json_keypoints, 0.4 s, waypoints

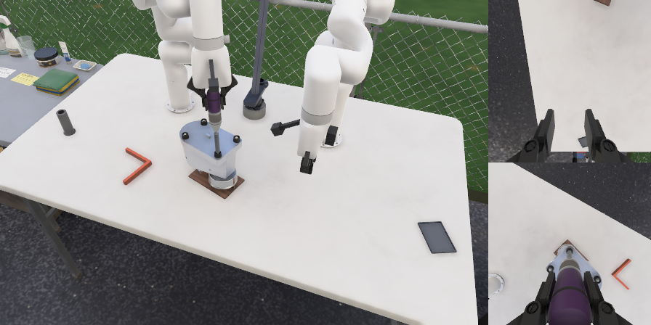R 485 40 403, 16 9 -98, 46 -89 0, 37. L 530 329 310, 0 0 -100, -100 0 0, 40. Camera 1255 409 1010, -66 -24 -71, -34 94 0
{"right": {"points": [464.9, 28.6, 521.1, 471.5, 64.6, 403.4, 497.9, 14.4, 403.2]}, "left": {"points": [530.2, 329.0, 430.3, 500.4, 329.1, 310.2, 560.5, 329.1, 310.3]}}

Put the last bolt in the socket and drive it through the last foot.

{"right": {"points": [465.0, 28.7, 519.6, 480.3, 48.3, 401.8, 489.6, 30.6, 401.7]}, "left": {"points": [530.2, 329.2, 430.3, 500.4, 329.3, 310.2, 560.4, 329.3, 310.3]}}
